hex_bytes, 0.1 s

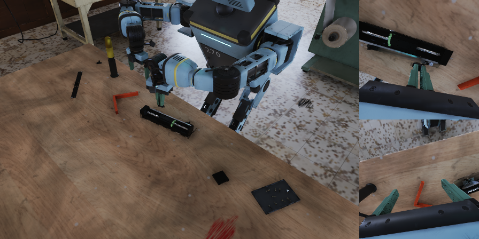R -200 756 1157, 0 100 0, 72 0 -70, 110. L -84 794 963, 1 100 -1, -89 1 46, 7. Base. Camera 879, 0 68 73, 100 -1 0

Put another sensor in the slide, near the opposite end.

8008008008008008000007F58368748007FE829FFF800800800
